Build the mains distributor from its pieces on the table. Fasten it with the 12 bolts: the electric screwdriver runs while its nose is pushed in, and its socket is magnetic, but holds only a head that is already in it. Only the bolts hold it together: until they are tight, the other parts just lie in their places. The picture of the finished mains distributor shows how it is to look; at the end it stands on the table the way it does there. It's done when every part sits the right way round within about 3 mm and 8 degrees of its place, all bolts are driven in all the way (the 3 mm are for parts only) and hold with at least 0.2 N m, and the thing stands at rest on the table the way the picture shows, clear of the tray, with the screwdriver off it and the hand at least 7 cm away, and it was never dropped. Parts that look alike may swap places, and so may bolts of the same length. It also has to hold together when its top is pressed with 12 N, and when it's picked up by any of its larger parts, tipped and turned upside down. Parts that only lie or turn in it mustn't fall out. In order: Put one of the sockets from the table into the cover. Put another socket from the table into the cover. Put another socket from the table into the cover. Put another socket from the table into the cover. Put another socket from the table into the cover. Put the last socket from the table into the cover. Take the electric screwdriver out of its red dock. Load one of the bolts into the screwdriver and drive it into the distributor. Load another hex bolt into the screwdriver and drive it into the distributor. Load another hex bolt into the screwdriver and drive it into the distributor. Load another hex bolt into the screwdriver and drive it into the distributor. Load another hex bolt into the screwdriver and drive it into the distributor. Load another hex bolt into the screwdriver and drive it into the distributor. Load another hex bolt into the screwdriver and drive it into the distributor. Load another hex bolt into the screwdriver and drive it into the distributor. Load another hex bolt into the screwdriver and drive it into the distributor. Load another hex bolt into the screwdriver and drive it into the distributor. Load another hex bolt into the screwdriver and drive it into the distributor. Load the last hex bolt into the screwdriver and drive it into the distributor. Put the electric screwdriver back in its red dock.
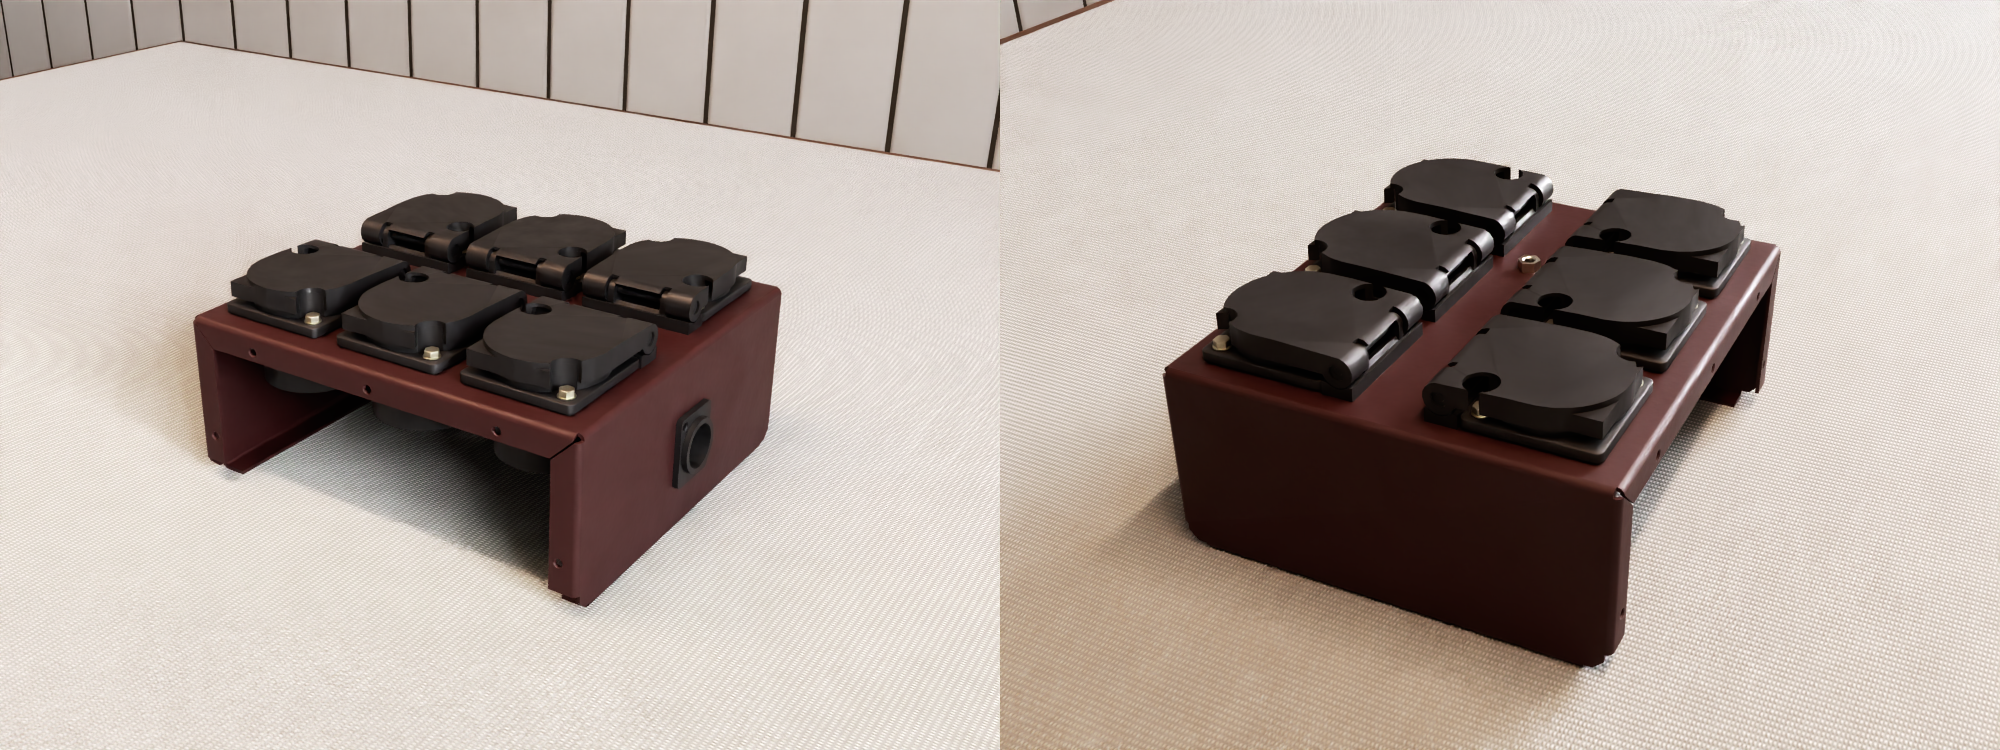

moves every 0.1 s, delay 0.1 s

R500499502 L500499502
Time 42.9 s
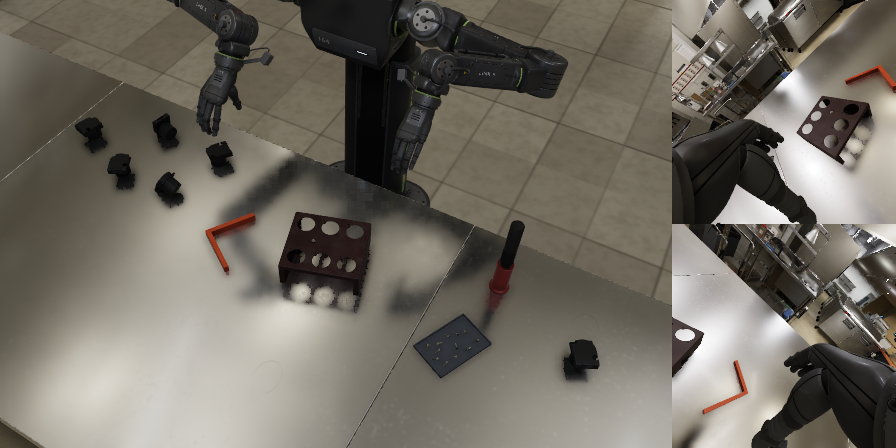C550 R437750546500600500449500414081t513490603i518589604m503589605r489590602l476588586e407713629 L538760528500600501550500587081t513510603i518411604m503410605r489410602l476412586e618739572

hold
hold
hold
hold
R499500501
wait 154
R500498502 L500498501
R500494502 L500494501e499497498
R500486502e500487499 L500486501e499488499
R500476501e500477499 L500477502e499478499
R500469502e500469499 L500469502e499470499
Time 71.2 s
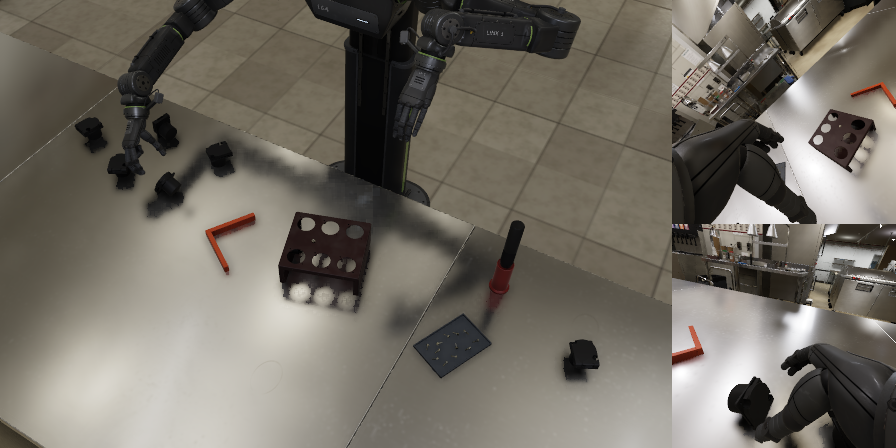C550 R378808571545584471445501416071t512497605i520580605m505581605r492534555l482533550e403757669 L538736528500600501550500587081t513510603i518411604m503410605r489410602l476412586e619713573

R506514495
R510522493500499500500
R513526491
R513525492
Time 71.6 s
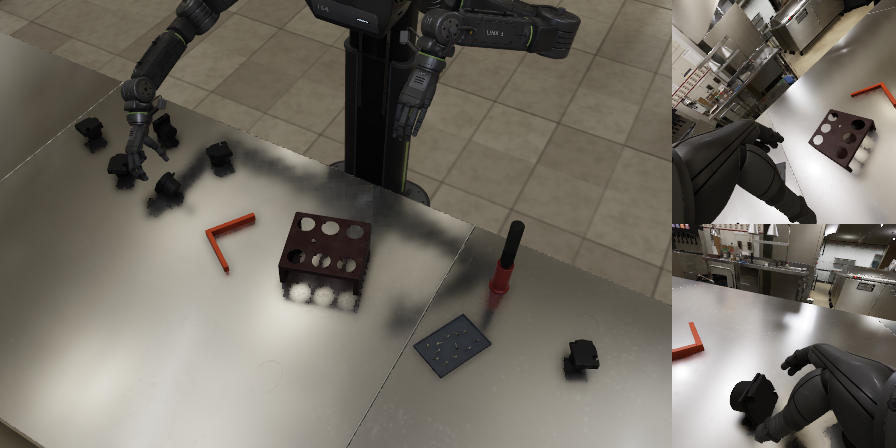C550 R380813569545584472446501416071t512497605i520580605m505581605r492534555l482533550e404759667 L538736528500600501550500587081t513510603i518411604m503410605r489410602l476412586e619713573

R512521493
R508514496
hold
hold
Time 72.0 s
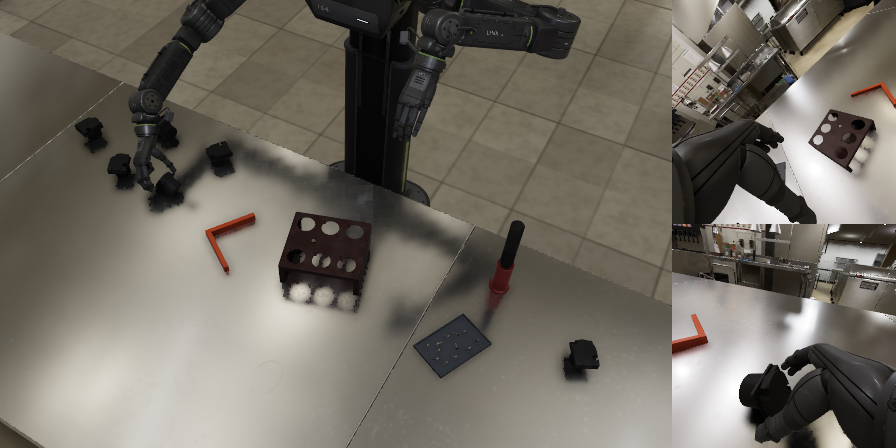C550 R384820567546584472446501416071t512497605i520580605m505581605r492534555l482533550e408762663 L538736528500600501550500587081t513510603i518411604m503410605r489410602l476412586e619713573

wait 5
Ri500497500m500498500
Rt500503499i500496500m500496500
R500499500
Rt500503500
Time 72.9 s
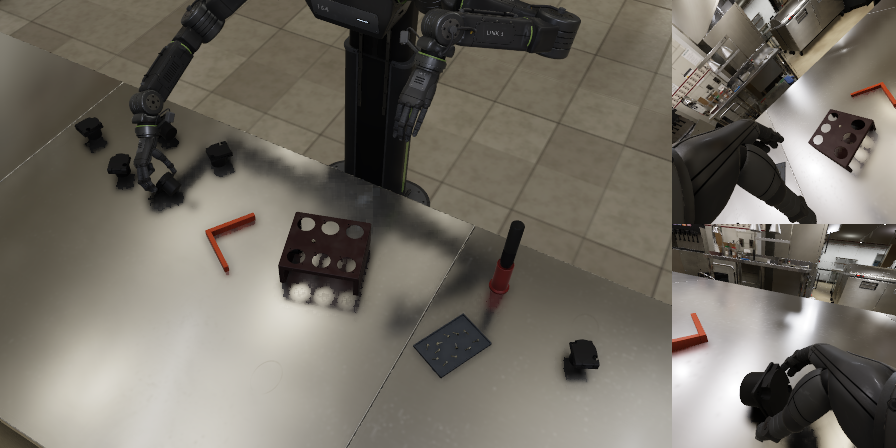C550 R384820567545584472446501416066t513499605i520577605m505578605r492534555l482533550e408763663 L538736528500600501550500587081t513510603i518411604m503410605r489410602l476412586e619713573

Rt500503500i500496500m500497500
Rt500509501i500493500m500494500r500500499l500500499
Rt500514500i500491500m500492499r500500497l501500498
Rt501516499i500491500m500491499
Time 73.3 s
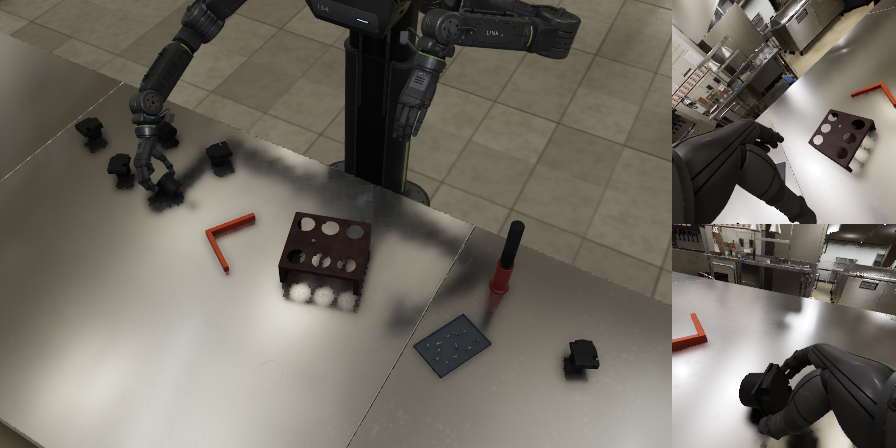C550 R384820566545585472446501416054t513506605i520571605m505573605r492534555l482533549e408763663 L538736528500600501550500587081t513510603i518411604m503410605r489410602l476412586e619713573

Rt501514498i499492499m500492499r500500498l501500498
Rt501513498i499490499m500491499r500500498l500500498
Rt501513498i499489499r500500498l500500498
Rt500514498r500500498l500500498
Rt500515498i500491499r500500498
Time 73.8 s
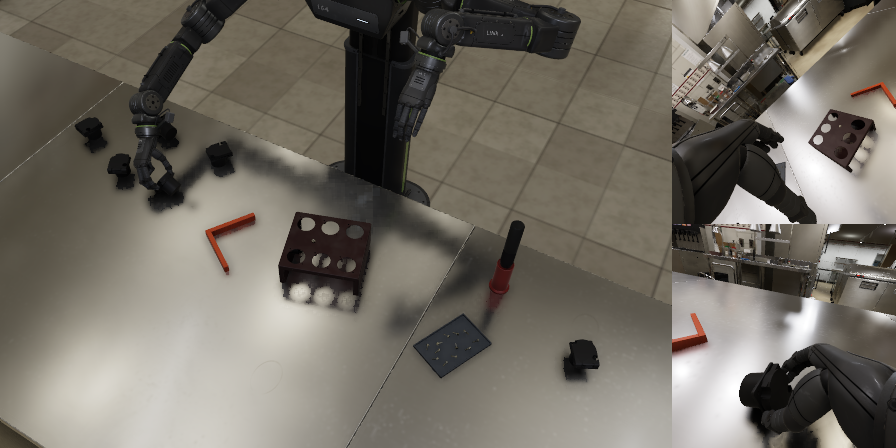C550 R384820566545585472446501416045t513510604i520567605m506568605r492533551l482533546e408763663 L538736528500600501550499587081t513510603i518411604m503410605r489410602l476412586e619713573

Ri500492499r500500498l500501498
Rt501516498r500501498
hold
Rt502516498l500501499
Rr499501499
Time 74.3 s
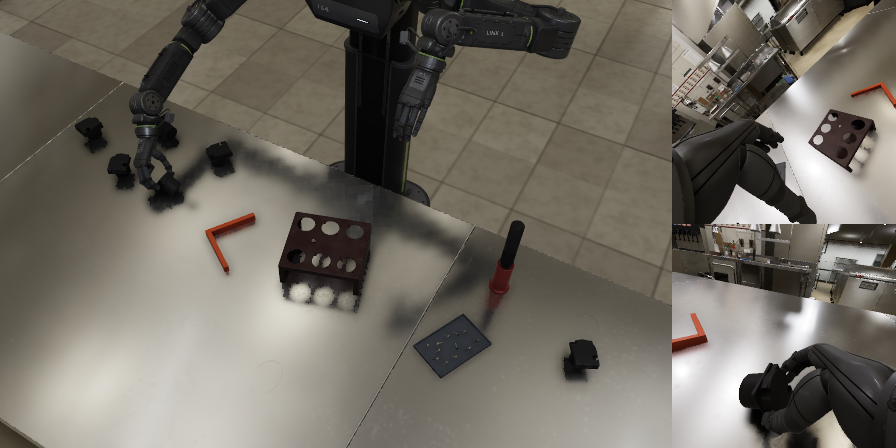C550 R384820566545585472446501416045t512510604i520567605m506568605r492534548l482534544e408763663 L538736528500600501550500587081t513510603i518411604m503410605r489410602l476412586e619712573

hold
Ri499492499l500501499
Rr500501499
hold
hold
Rr500501500
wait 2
R501498501
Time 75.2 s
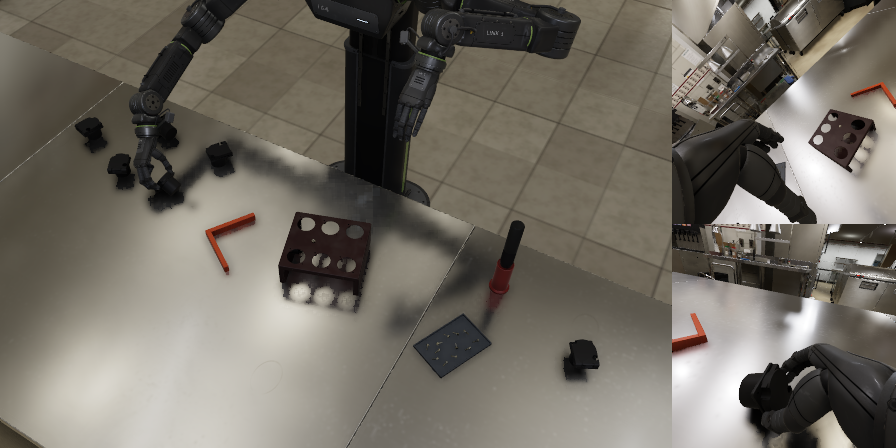C550 R384820566545585472446501416045t513510604i520567605m506568605r492536547l482535542e408763663 L538736528500600501550500587081t513510603i518411604m503410605r489410602l476412586e619712573

R501490501
R502481501499499500500
R508470498498496503500
R517463495497493506500
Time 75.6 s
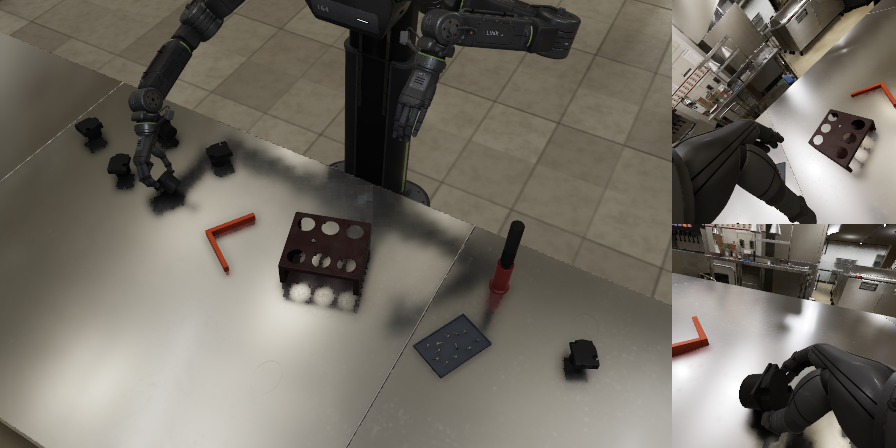C550 R384817566545585472447500415045t513510604i520567605m506568605r492536547l482535542e407762664 L538736528500600501550499587081t513510603i518411604m503410605r489410602l476412586e619713573

R526467490496488510500
R533477486495485512500
R537486483494483514500e500500494
R538490482493482514500t502516498
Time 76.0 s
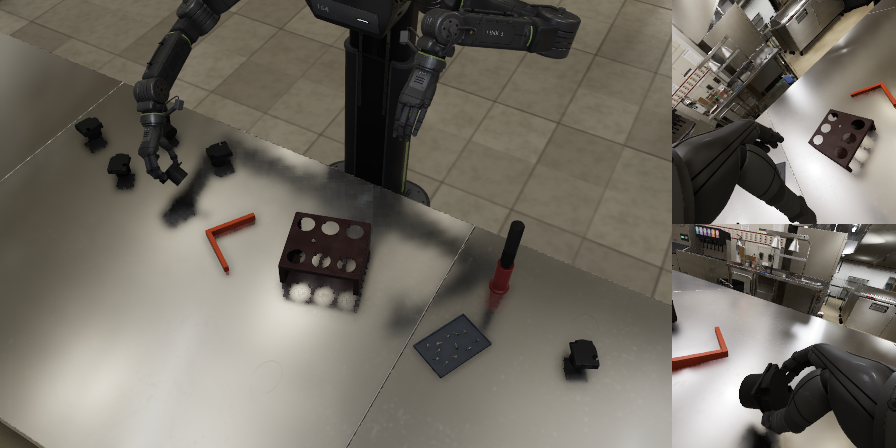C550 R392807563539588473459491409045t513510604i520567605m506568605r492536547l482535542e405760667 L538736528500600501550500587081t513510603i518411604m503410605r489410602l476412586e619712573

R539492482493481514500
R540492482493481514500
R540492482493482515500
R539491483493482515500
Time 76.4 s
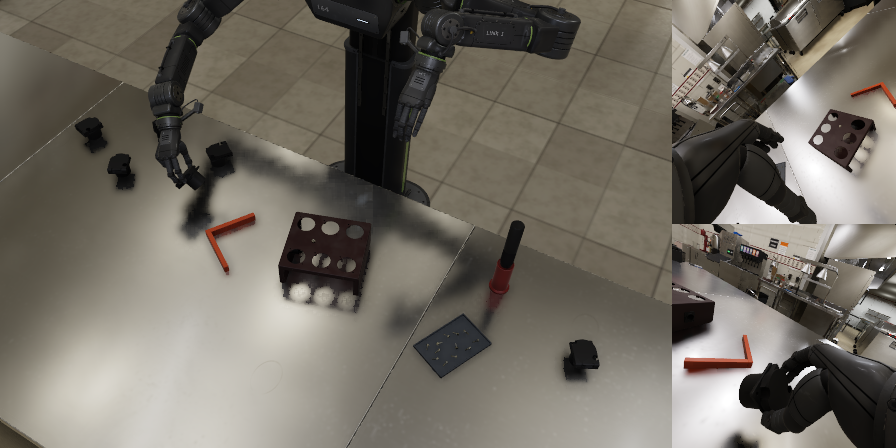C550 R405805556529592474482479404045t513510604i520567605m506567605r492536547l482535542e406760664 L538736528500600501550499587081t513510603i518411604m503410605r489410602l476412586e619713572

R538491483494482515500
R539491484494482514500
R539491483494482514500
R540491483493482515500
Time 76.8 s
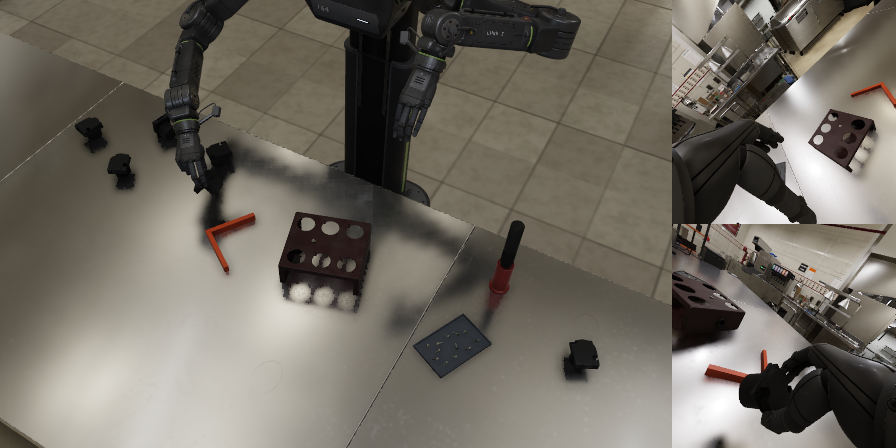C550 R417803550518594472506471405045t513510604i520567605m506567605r492536547l482535542e408762659 L538736528500600501550500587081t513510603i518411604m503410605r489410602l476412586e619713572

R540491483493482515500t501516498
R541491483493481515500
R540491483494481515500
R540492483494482515500
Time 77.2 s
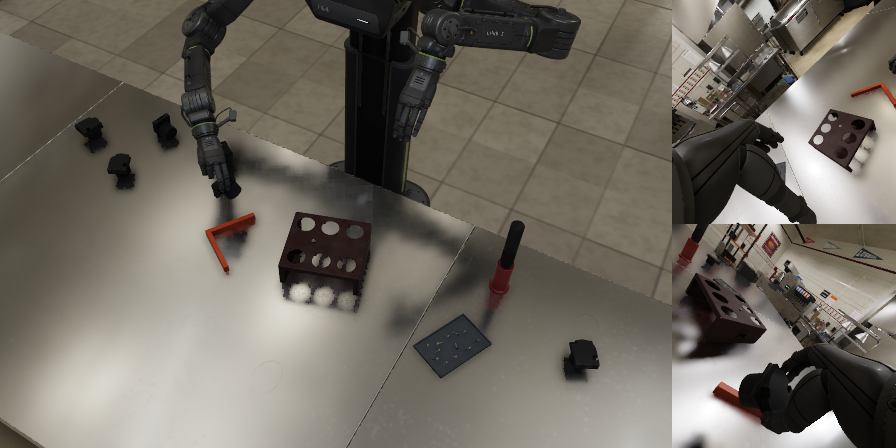C550 R430800544508594468531467411045t513510604i520567605m506567605r492536547l482535542e410762653 L538736528500600501550500587081t513510603i518411604m503410605r489410602l476412586e619713572

R540493484494482514500
R540493484494482514500
R538492485494482514500
R538491484493482515500
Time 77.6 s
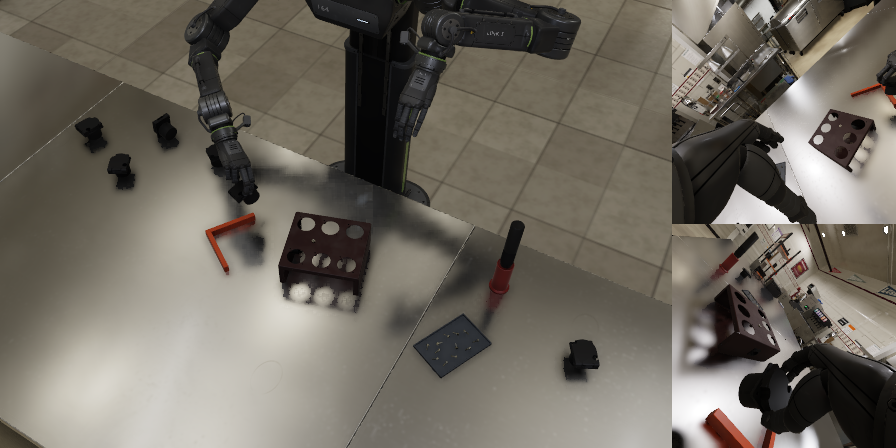C550 R443798538500593462555469422045t513510604i520567605m506567605r492536547l482535542e413762645 L538736528500600501550499587081t513510603i518411604m503410605r489410602l476412586e619713572

R538491485493482515500
R538491485493482515500
R537491485494482515500
R537492485494482515500
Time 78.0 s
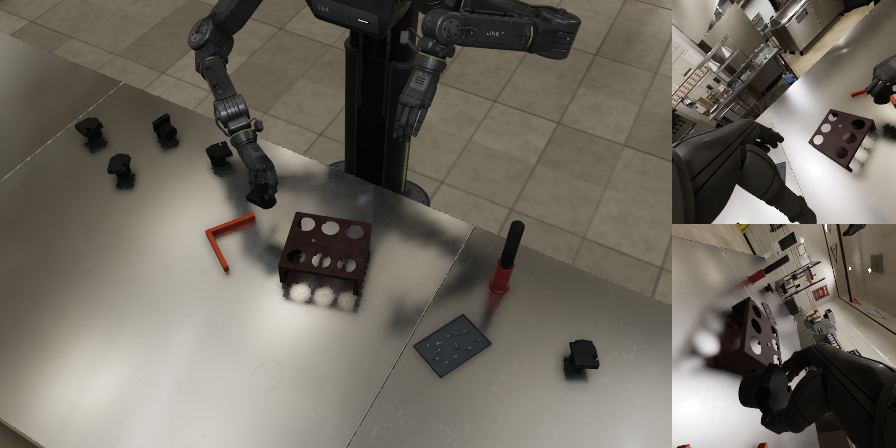C550 R456795532492589455574475438045t513510604i520567605m506567605r492536547l482535542e417760636 L538736528500600501550500587081t513510603i518411604m503410605r489410602l476412586e619713573

R537491484494482514500
R537491484493482514500t500516498
R537491484493482514500
R536492485493482515500
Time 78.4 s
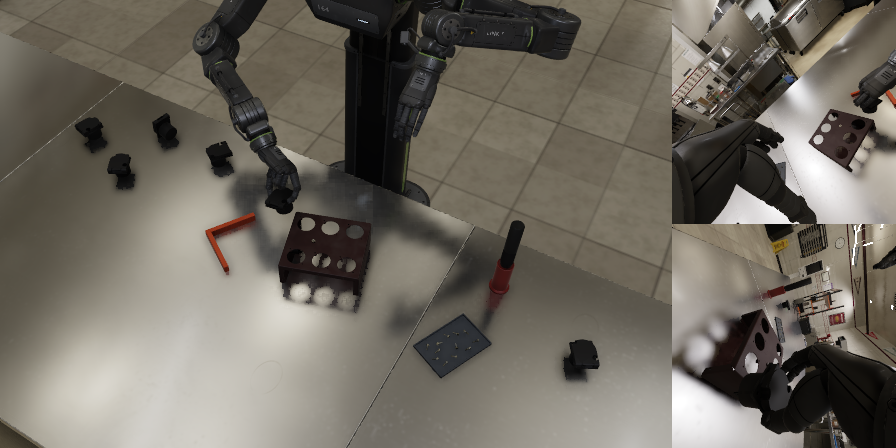C550 R468792525488583446589485457045t513510604i520567605m506567605r492536547l482535542e422757627 L538736528500600501550499587081t513510603i518411604m503410605r489410602l476412586e619713572

R534497486494483514500t501516498
R530503488495485513500
R522510492496489509500
R513514496
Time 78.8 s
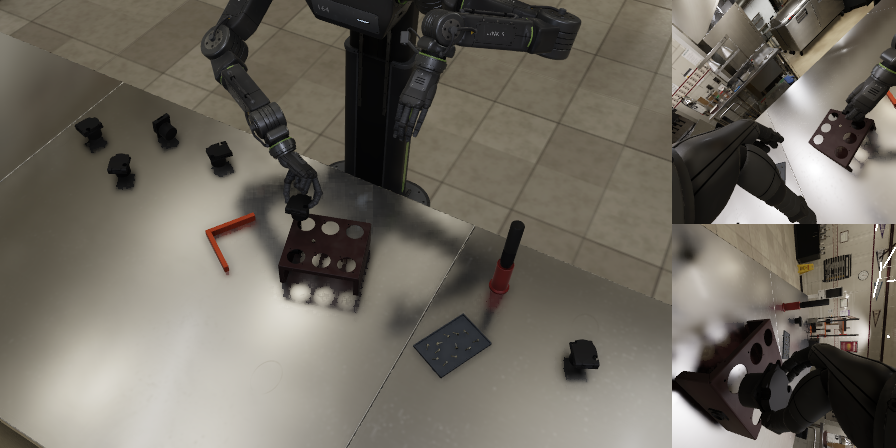C550 R479792520486578439597498475045t513510604i520567605m506567605r492536547l482535542e429754618 L538736528500600501550500587081t513510603i518411604m503410605r489410602l476412586e619713572

R505512500
hold
R500502502
hold
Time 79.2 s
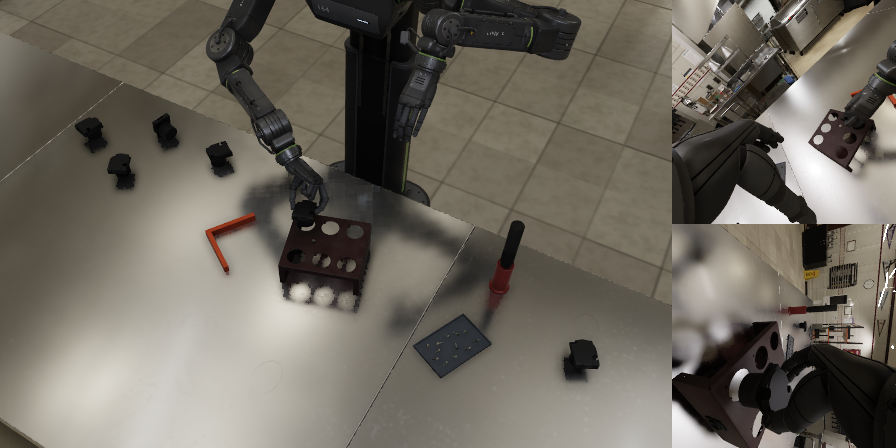C550 R482796519486576437598500479045t513510604i520567605m506567605r492536547l482535542e432754616 L538736528500600501550500587081t513510603i518411604m503410605r489410602l476412586e619713572

hold
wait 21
R499502502500500499500
R499504502
R499506503500499498500
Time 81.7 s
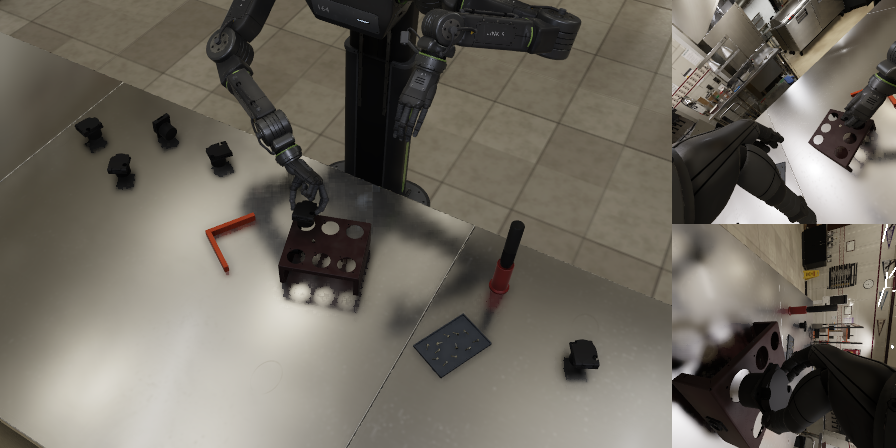C550 R482796519486576437598500479045t513510604i520567605m506567605r492536547l482535542e432754616 L538736528500600501550500587081t513510603i518411604m503410605r489410602l476412586e619713572

R499506503499499498500
R500506503
R500504502
R501502502500500499500
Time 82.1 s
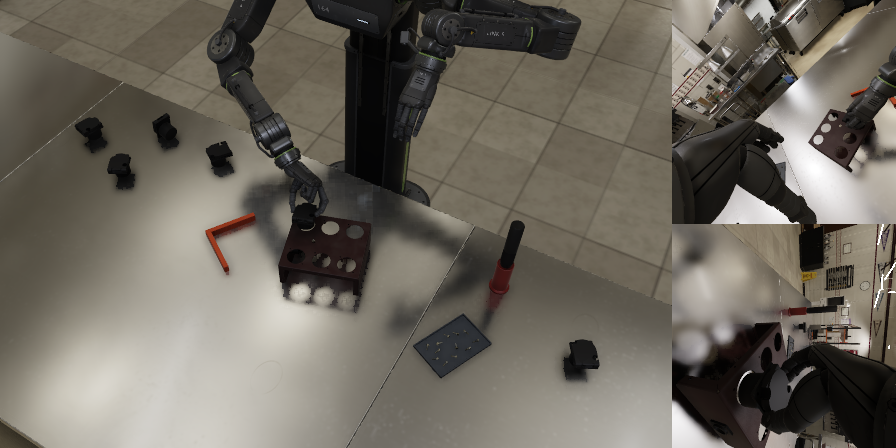C550 R481799519488576436598498480045t513510604i520567605m506567605r492536547l482535542e432756617 L538736528500600501550499587081t513510603i518411604m503410605r489410602l476412586e619713572

R501500503
R501500504
Rt502516498
R500500503502500500500
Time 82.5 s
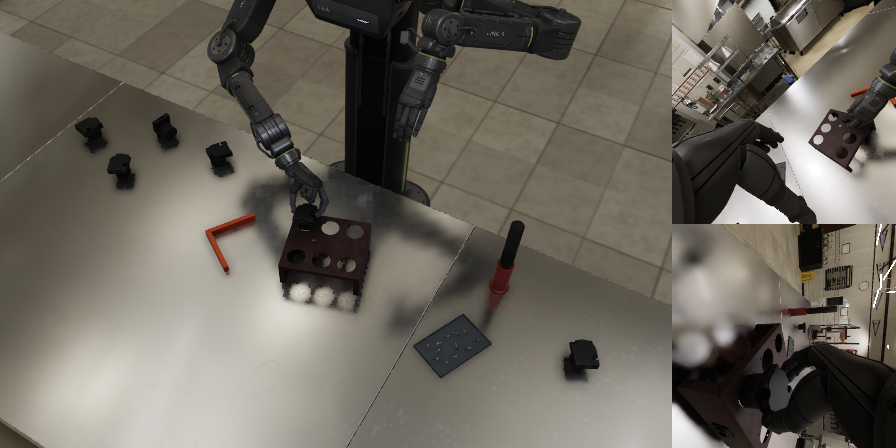C550 R482799520489577437598497479045t513510604i520567605m506567605r492536547l482535542e432756618 L538736528500600501550500587081t513510603i518411604m503410605r489410602l476412586e619713572

R500500501504500499500
R500501499506500499500
R499501498507500498500t501516498
R499502497508500498500
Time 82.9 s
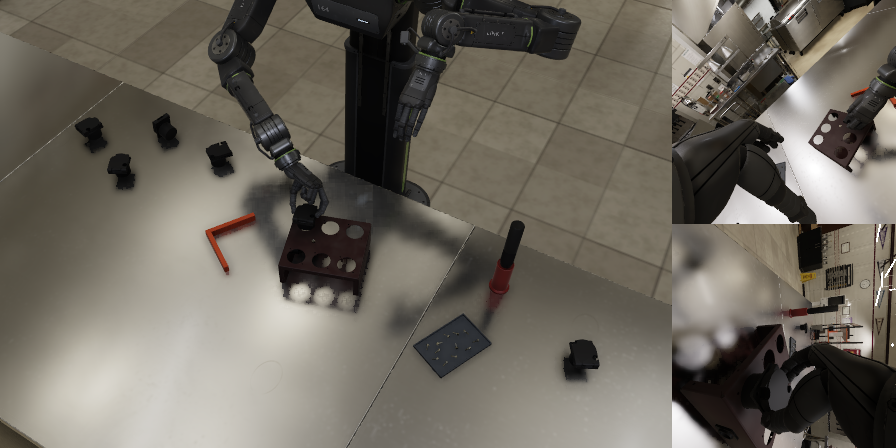C550 R482800520490579440598497479045t513510604i520567605m506567605r492536547l482535542e433756617 L538736528500600501550500587081t513510603i518411604m503410605r489410602l476412586e619713572

R499502497509500498500
R499503497508500498500
R499504497506500499500
R500505499504500499500
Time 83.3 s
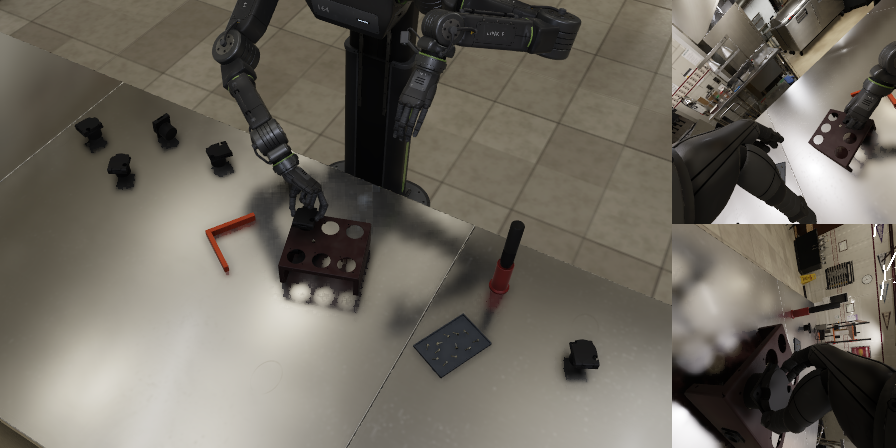C550 R481801519492585448598497479045t513510604i520567605m506567605r492536547l482535542e436754613 L538736528500600501550499587081t513510603i518411604m503410605r489410602l476412586e619713572

R500506500
R500506501t501515498
R500506501
R500506501t501516498
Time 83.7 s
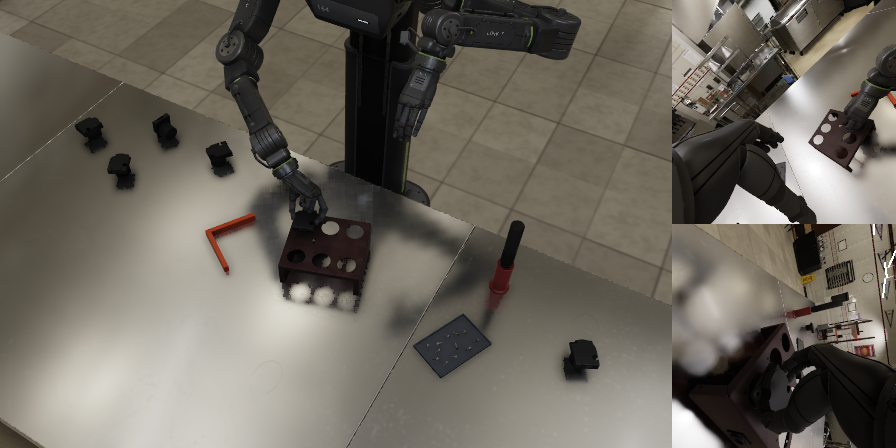C550 R481804518492587451598497479045t513509604i520567605m506567605r492536547l482535542e439753612 L538736528500600501550500587081t513510603i518411604m503410605r489410602l476412586e619713572

R500507502
R500506502
R500505502
R500503502
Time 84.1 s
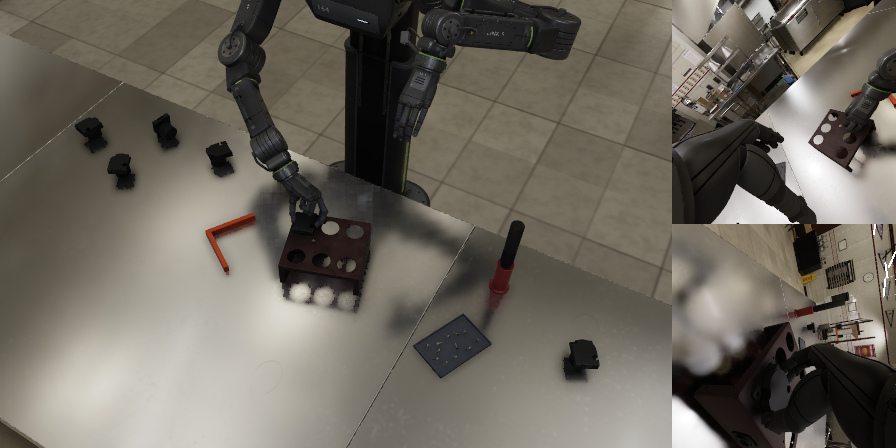C550 R481806518492587451598497479045t513509604i520567605m506567605r492536547l482535542e440754612 L538736528500600501550500587081t513510603i518411604m503410605r489410602l476412586e619713572

hold
hold
R500500501
hold
hold
Rt502515498
hold
Rt502516498m499493498
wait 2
Rt502515499
hold
Rt502516498
Rt502517498
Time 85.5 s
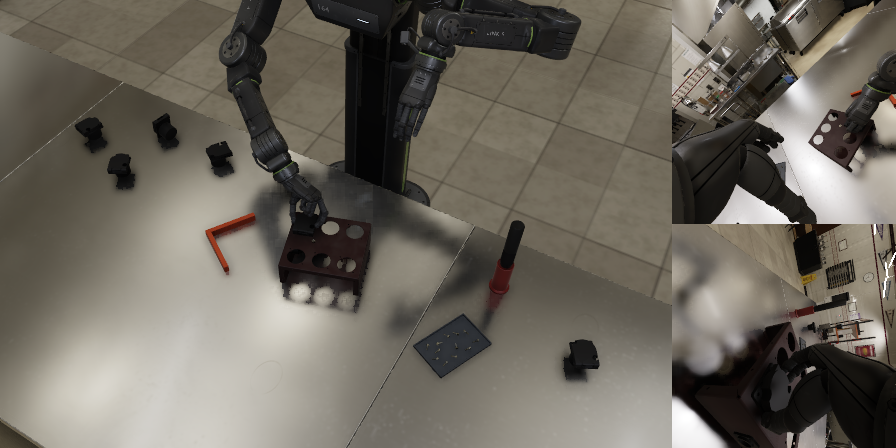C550 R481807518492587450598497479047t512508605i520567605m505568605r492536547l482535542e441755612 L538736528500600501550500587081t513510603i518411604m503410605r489410602l476412586e619713572

hold
Rt502516498
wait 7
Rt501516498
hold
hold
hold
hold
Rt502515498m500494499
Rt501507500i500497500m500497500
Rt500499500i500501500m499500500
Rm500501500
Rt500499500i500502500m500502500
Rt500498500i500502500m500502500
Rt500497500i500504500m500503500
Rt500497500i500505500m500503500
Ri500505500
hold
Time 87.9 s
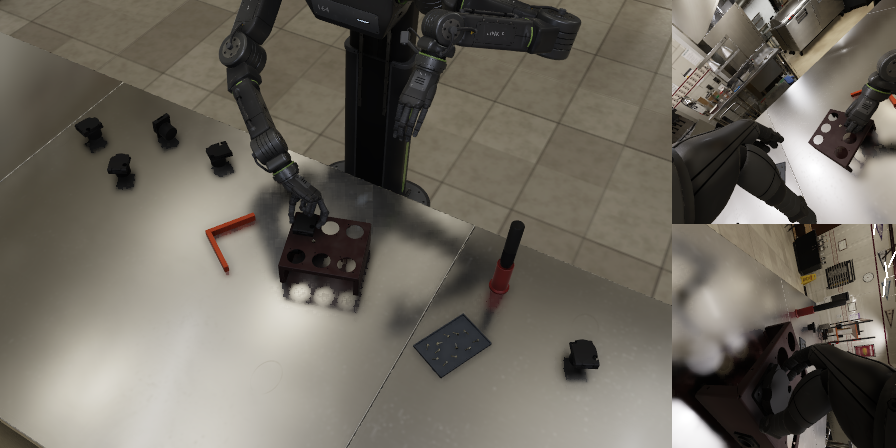C550 R481807518492587450598497479055t512504605i520572605m505572605r492536547l482535542e441755612 L538736528500600501550500587081t513510603i518411604m503410605r489410602l476412586e619713572

hold
Rm500501500r500500501l500499501
Rt500501500r500497503l500498504
Rr500499504l500499503
Rr500498504l501499505
Rm501501501r500500505
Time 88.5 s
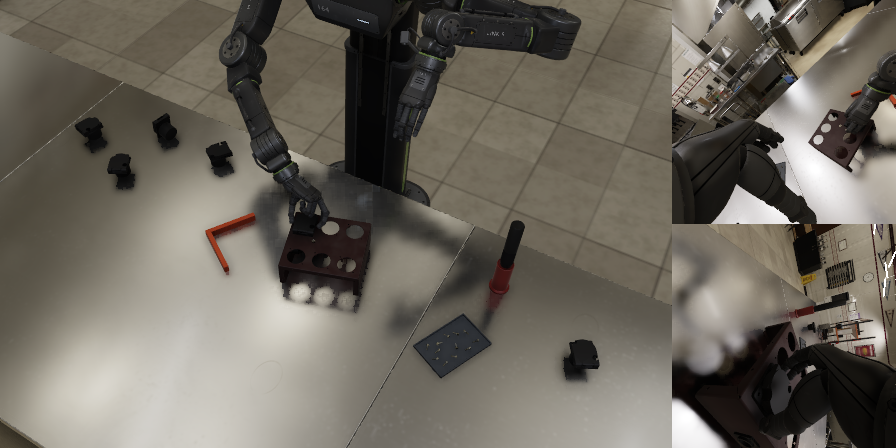C550 R481807518492587450598497479056t512504605i520574605m505573605r492534550l481534545e441755612 L538736528500600501550500587081t513510603i518411604m503410605r489410602l476412586e619713572

Rl501499503
Rr500500502
Rr500500501l500500501
Rr500500501l500500501
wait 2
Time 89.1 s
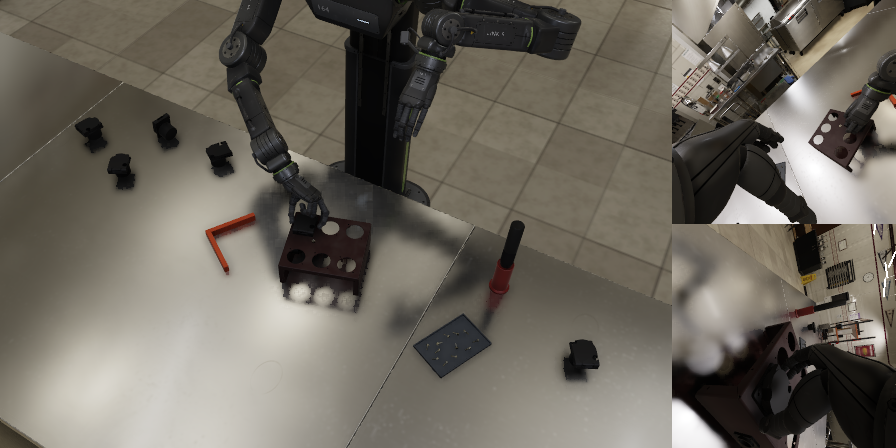C550 R481807518492587450598497479057t512505605i520574605m506574606r492534555l482533550e441755612 L538736528500600501550500587081t513510603i518411604m503410605r489410602l476412586e619713572

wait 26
R500498502e498497498
R499491502
R498481503
R490470510501503496500
R480465519503507493500t500499500i500501500m500501500
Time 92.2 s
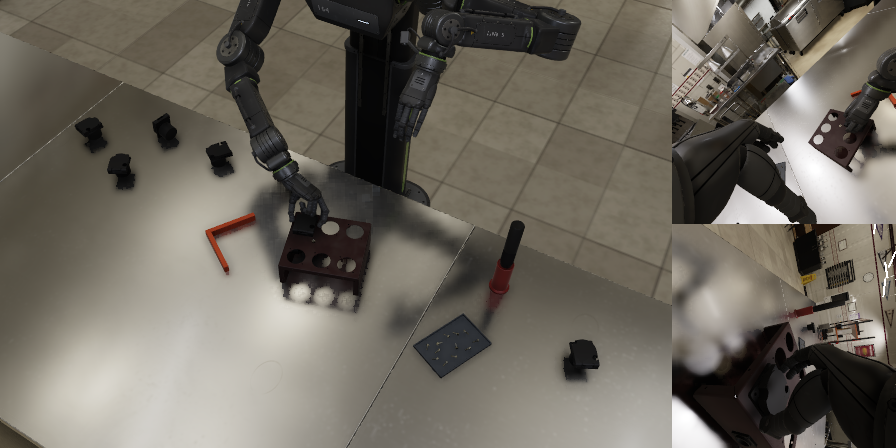C550 R481805518492586450598497479057t512505605i520574605m506574606r492534555l482533550e439753612 L538736528500600501550499587081t513510603i518411604m503410605r489410602l476412586e619713572

R469471529504512488500
R462481536505515485500t500498500i500502500m500502500
R457491541506517483500
R455495543507517482500t500498500i500502500m500502500e459509550
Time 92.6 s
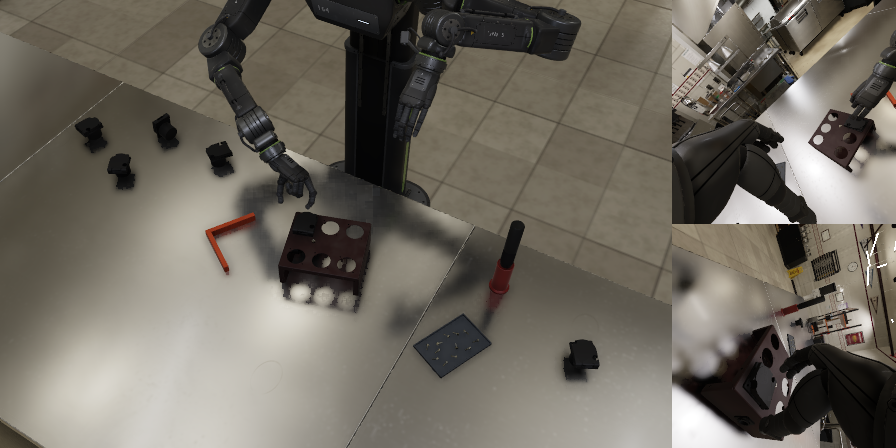C550 R473795526496589454594488468059t512504605i520575605m506575606r492534555l482533550e425753620 L538736528500600501550500587081t513510603i518411604m503410605r489410602l476412586e619713572

R454498544507517482500
R453498543507517482500t500498500i500502500m500502500
R453499543506518483500i500501500
R454499543506518483500t500498500i500501500m500502500
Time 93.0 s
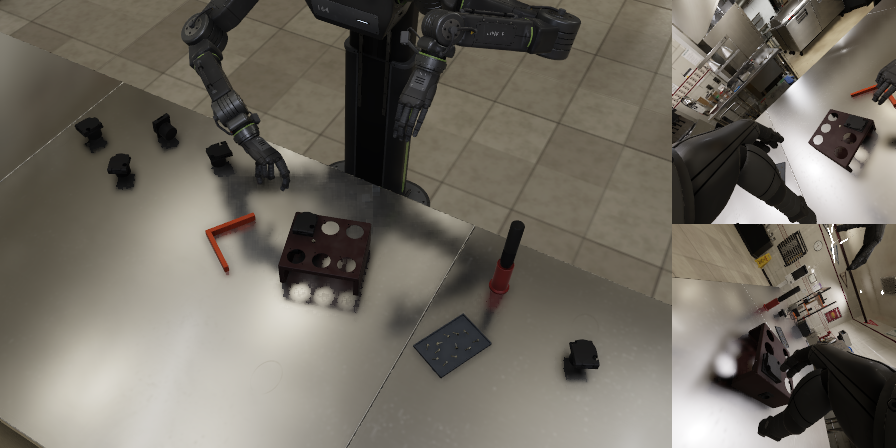C550 R459794540506592461582473449063t512502605i520577605m506577606r492534555l482533550e412756637 L538736528500600501550500587081t513510603i518411604m503410605r489410602l476412586e619713572

R455499543506517482500
R455499543506517482500i500501500
R454498543507517482500i500501500e482491553
R454497543507518482500t500499500i500501500m500501500
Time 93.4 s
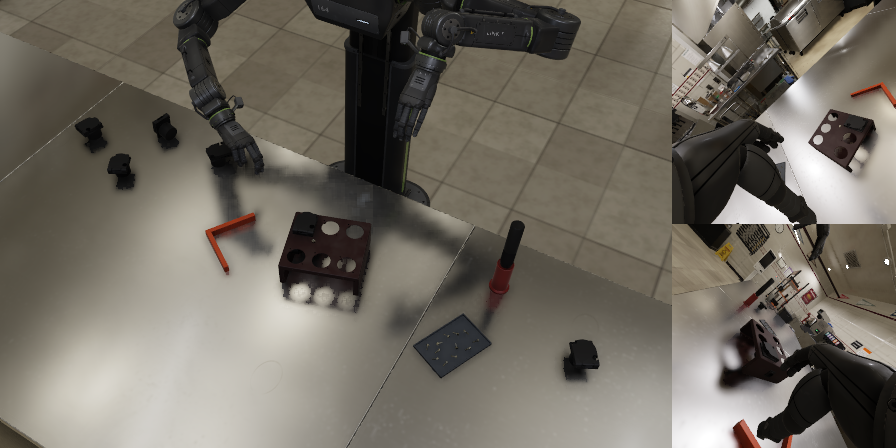C550 R444794554516592465563463432066t512500605i520578605m506579606r492534555l482533550e404757656 L538736528500600501550500587081t513510603i518411604m503410605r489410602l476412586e619713572

R454497543507518483500i500501500
R455497543506517483500i500501500
R455499544506517483500i500501500
R455500544506517483500t500499500i500501500m499501500
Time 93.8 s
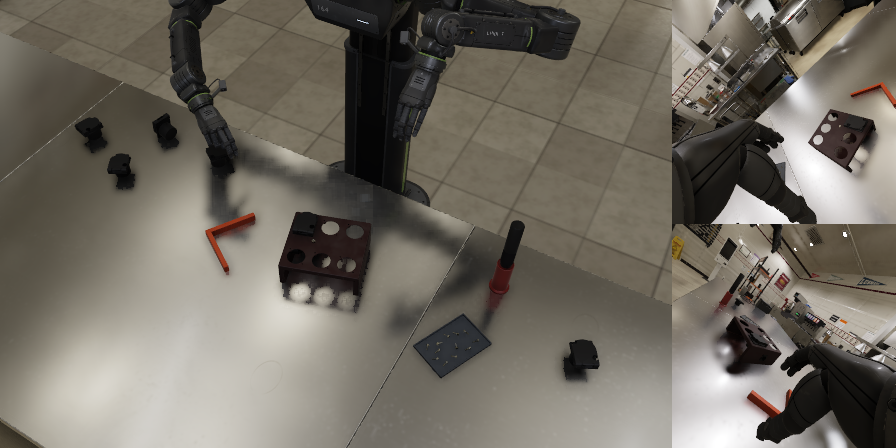C550 R429793568528590467539458418068t512499605i520579605m506579605r492534555l482533550e400752674 L538736528500600501550499587081t513510603i518411604m503410605r489410602l476412586e619713572

R455501543506517483500
R455502542506517483500m500501500
R455503542506517482500
R455503543507518482500e501481533
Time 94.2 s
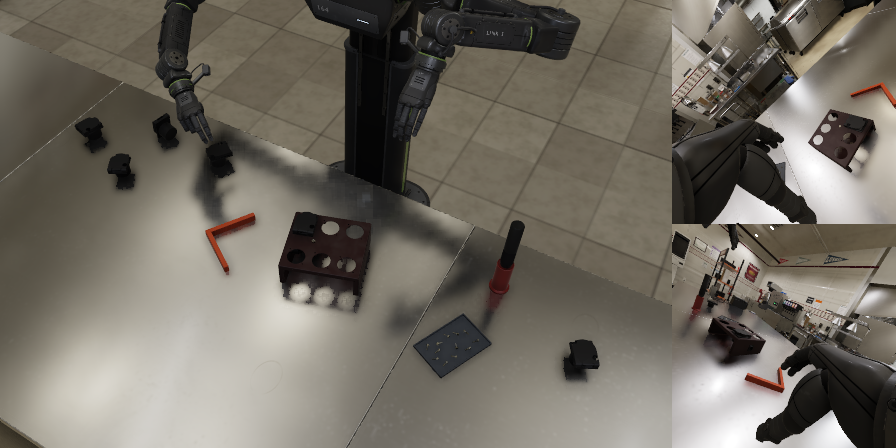C550 R414793582539586466514458410070t512498604i520580605m505580606r492534555l482533550e399748689 L538736528500600501550500587081t513510603i518411604m503410605r489410602l476412586e619713572

R456503543507518483500
R456504542506517483500e504485527
R457505542506517483500e509494525
R457506542506517483500e512501524
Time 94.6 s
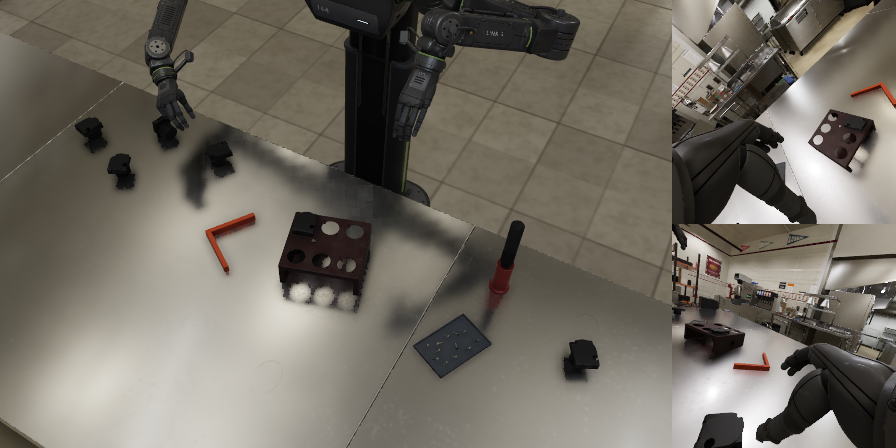C550 R400794596548579463487465407070t512498604i520580605m506580606r492534555l482533550e400741700 L538736528500600501550500587081t513510603i518411604m503410605r489410602l476412586e618713572

R456506543506517483500e514506522
R455506543506517483500e515510519
R456505544507517483500e516513515
R457506544507518483500e515515512
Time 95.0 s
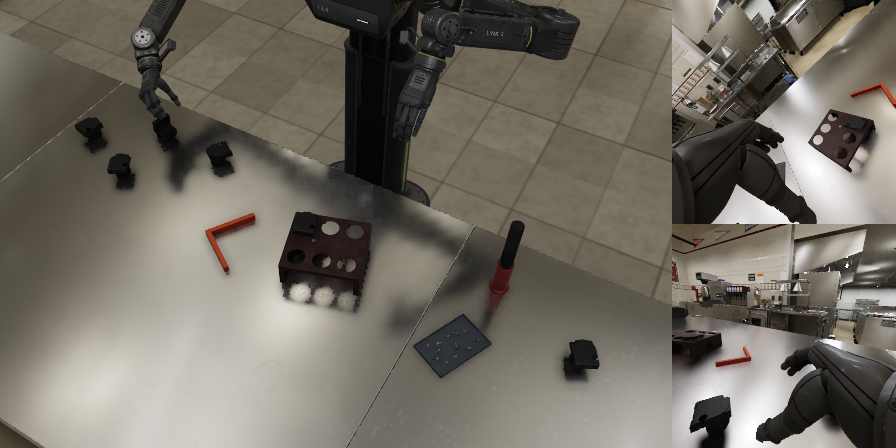C550 R385795610556572458463476410070t512498604i520580605m506580606r492534555l482533550e404742707 L538736528500600501550499587081t513510603i518411604m503410605r489410602l476412586e618713572

R458511543507518483500
R459518542506517483500
R466530533505514486500
R475540523504510490500
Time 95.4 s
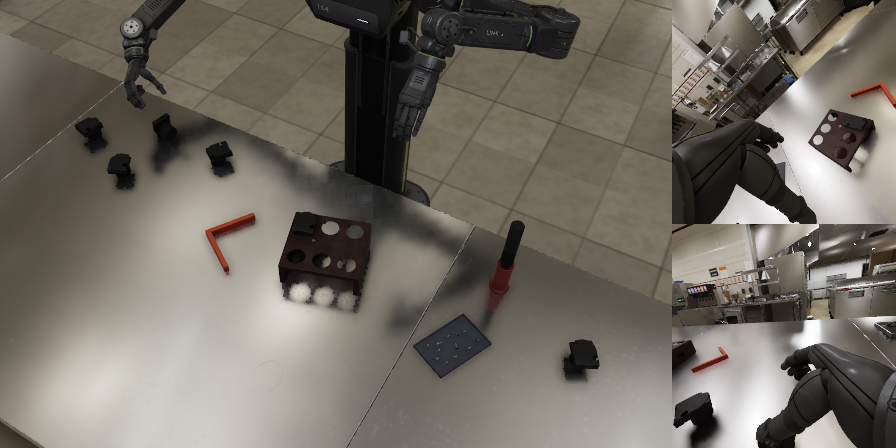C550 R371798624560563451443492419070t512498604i520580605m506580606r492534555l482533550e408746710 L538736528500600501550500587081t513510603i518411604m503410605r489410602l476412586e618713572

R487541513
R495534506
R501521502
R502510500501500500500
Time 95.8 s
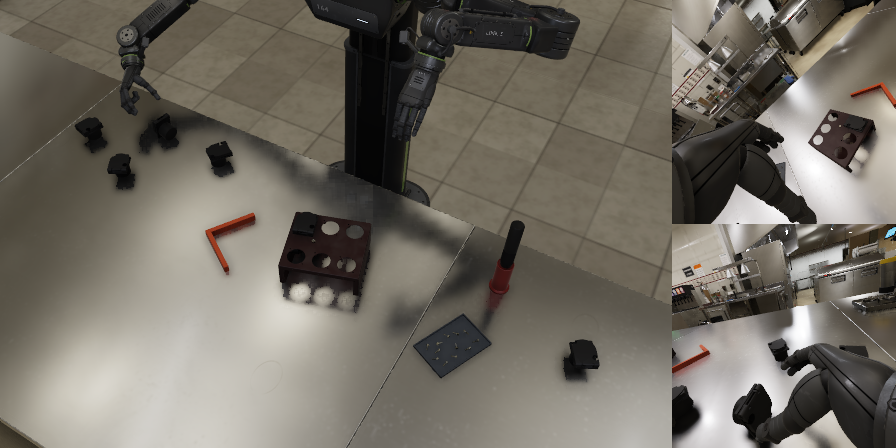C550 R364810630561559448435500424070t512498604i520580605m506580606r492534555l482533550e409754704 L538736528500600501550499587081t513510603i518411604m503410605r489410602l476412586e618713572

hold
hold
hold
hold
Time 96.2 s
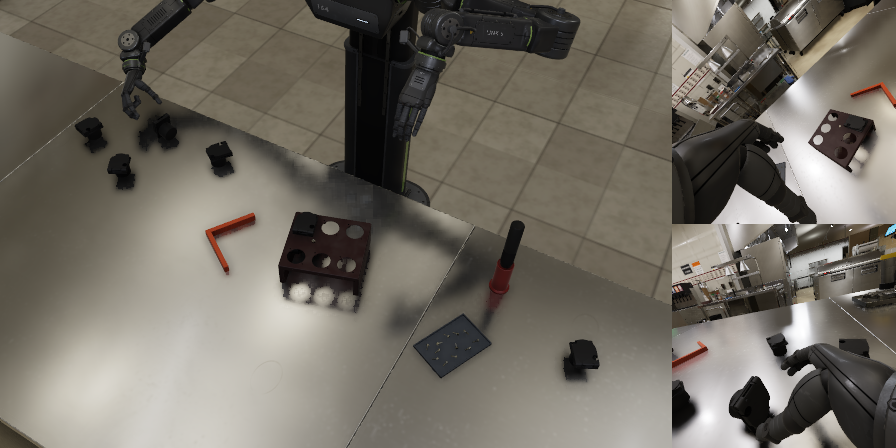C550 R364813630561560448435500424070t512498604i520580605m506580606r492534555l482533550e410756703 L538736528500600501550500587081t513510603i518411604m503410605r489410602l476412586e618713572

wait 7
R502500500
R507505496500501500500
R513511492
R518516487
R520519485
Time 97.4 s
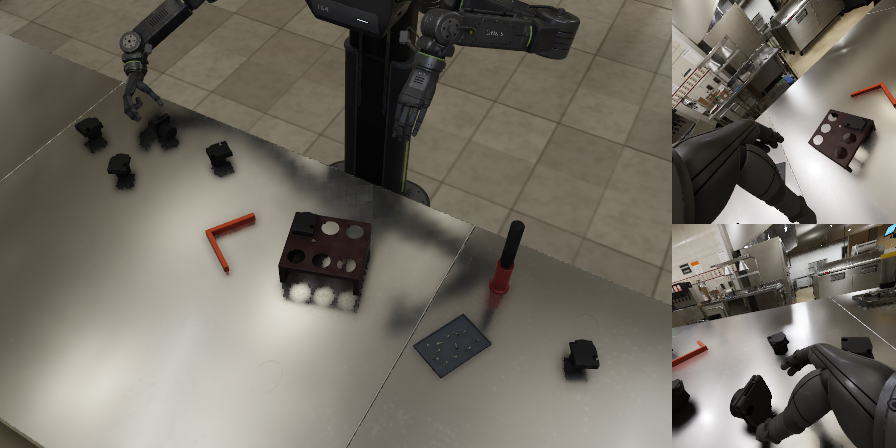C550 R366814629561560448435501424070t512498604i520580605m506580606r492534555l482533550e410756703 L538736528500600501550500587081t513510603i518411604m503410605r489410602l476412586e618713572

R519518485
R515515488500501500500
R510509493
hold
